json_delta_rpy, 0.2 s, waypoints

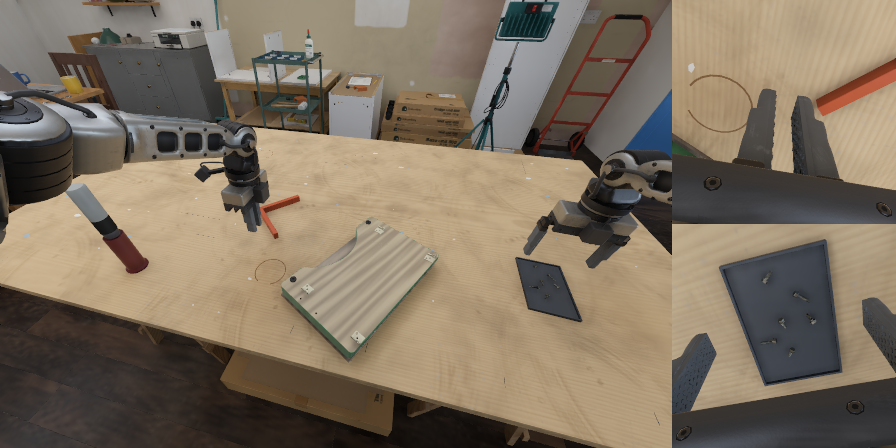R 528 -452 76, 0 0 -100, -24 -97 0, 110. L 572 234 85, -4 3 -100, 98 -17 -4, 14. Base. Head 4 42. Camera 124 6 500, 74 5 -67, 7 -100 0

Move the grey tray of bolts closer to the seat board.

{"right": {"position": {"x": -19.2, "y": 6.2, "z": -25.3}, "rotation": {"roll": 0.1, "pitch": 0.0, "yaw": 0.0}}, "left": {"position": {"x": -0.3, "y": -0.1, "z": -1.5}, "rotation": {"roll": 0.0, "pitch": 0.0, "yaw": 0.1}}, "head": {"pan": -0.1, "tilt": 0.1}}
